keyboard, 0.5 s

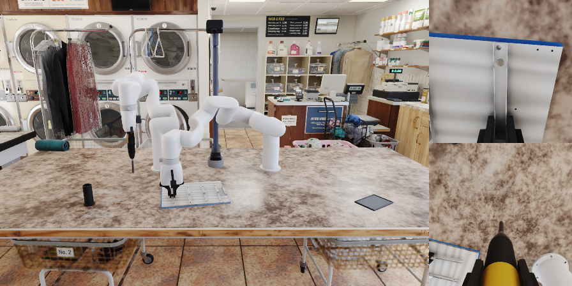R -424 376 1415, 1 100 0, -42 0 91, 35. L -201 591 1253, -1 100 2, -97 0 -23, 11. Camera 627, 0 27 96, 100 0 0

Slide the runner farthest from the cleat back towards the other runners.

R> x35 L> x11
